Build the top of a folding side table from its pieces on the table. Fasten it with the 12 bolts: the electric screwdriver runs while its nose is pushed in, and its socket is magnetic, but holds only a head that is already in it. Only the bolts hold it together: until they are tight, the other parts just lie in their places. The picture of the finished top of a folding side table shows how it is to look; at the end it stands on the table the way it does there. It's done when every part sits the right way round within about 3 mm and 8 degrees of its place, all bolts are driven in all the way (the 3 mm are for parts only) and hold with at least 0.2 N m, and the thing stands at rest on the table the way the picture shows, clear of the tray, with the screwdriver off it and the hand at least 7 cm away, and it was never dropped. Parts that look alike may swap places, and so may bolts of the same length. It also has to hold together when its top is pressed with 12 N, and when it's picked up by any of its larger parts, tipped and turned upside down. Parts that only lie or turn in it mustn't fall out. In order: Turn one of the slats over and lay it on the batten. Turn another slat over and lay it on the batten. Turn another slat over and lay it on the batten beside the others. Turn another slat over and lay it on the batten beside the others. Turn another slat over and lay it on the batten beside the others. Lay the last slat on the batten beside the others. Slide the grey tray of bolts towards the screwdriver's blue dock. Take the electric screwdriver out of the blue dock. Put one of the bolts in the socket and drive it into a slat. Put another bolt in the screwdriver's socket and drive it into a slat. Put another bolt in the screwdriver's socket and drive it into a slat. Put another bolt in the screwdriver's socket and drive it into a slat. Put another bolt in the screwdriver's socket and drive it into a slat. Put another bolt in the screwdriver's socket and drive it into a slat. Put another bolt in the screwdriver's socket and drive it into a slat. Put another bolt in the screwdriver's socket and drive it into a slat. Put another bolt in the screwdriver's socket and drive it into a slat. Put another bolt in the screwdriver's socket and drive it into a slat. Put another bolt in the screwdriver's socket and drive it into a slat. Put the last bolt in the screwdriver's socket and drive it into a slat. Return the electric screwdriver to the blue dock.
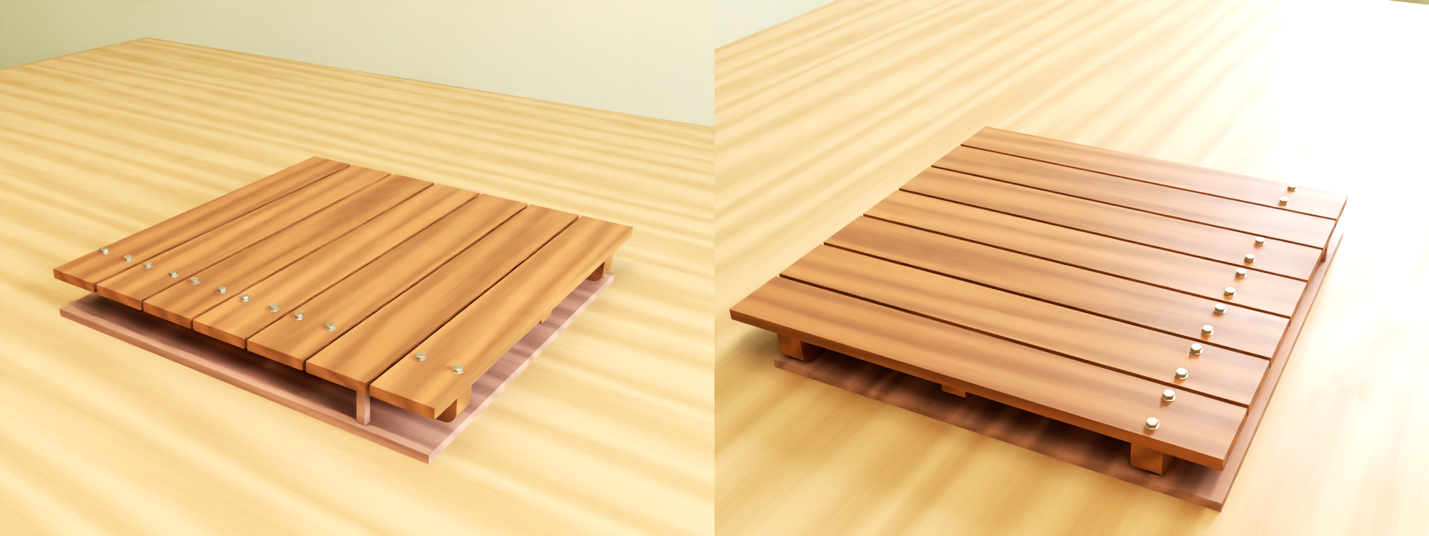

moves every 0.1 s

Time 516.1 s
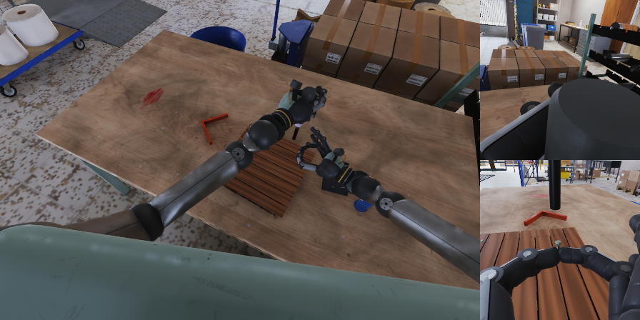C559 R552658357427506568568494573000t500491628i523578645m500505631r477585642e624609244 L558610376574496567567496425000t500497637i523531554m500516578r477534549e443633286

R484498511497501507500 L502504500i499459467m501472441r501454470
R487499510 L499505499i499459467m501472441r501454470e499498503
R491499506 L499503498i499459467m501472441r501454470
Li499459467m501472441r501454470
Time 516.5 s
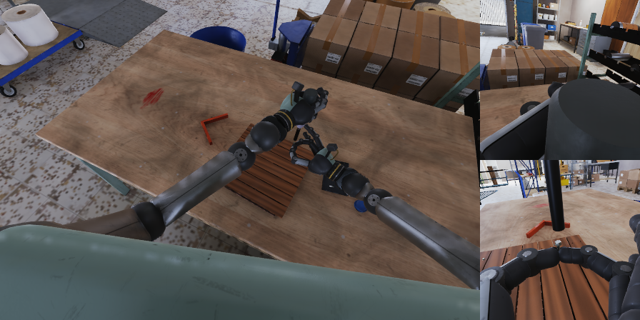C559 R547658362428503569569500573000t500491628i523578645m500505631r477585642e620613247 L559612376574496567567496425000t500497637i523531554m500516578r477534549e443632286

R498499500 L499499498499500501500i499459467m501472441r501454470
Li499459467m501472441r501454470
Li499459467m501472441r501454470
L498499500i499459467m501472441r501454470
